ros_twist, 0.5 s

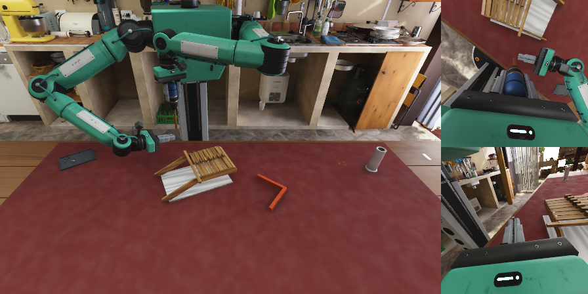R 313 -155 116, -29 94 -16, 96 29 -1, 2. L 305 -127 302, 0 0 -100, 29 -96 0, 36. Base. Camera 1194 -165 700, -77 21 -60, 25 97 1

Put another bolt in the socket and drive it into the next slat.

right_twist: {linear: {x: 0.000, y: 0.000, z: 0.000}, angular: {x: 0.00, y: 0.00, z: 0.00}}
right_gripper: {position: 0.000}
left_twist: {linear: {x: 0.012, y: -0.032, z: -0.031}, angular: {x: 0.00, y: 0.00, z: 0.00}}
left_gripper: {position: 0.000}
cmd_vel: {linear: {x: 0.000, y: 0.000}, angular: {z: 0.000}}
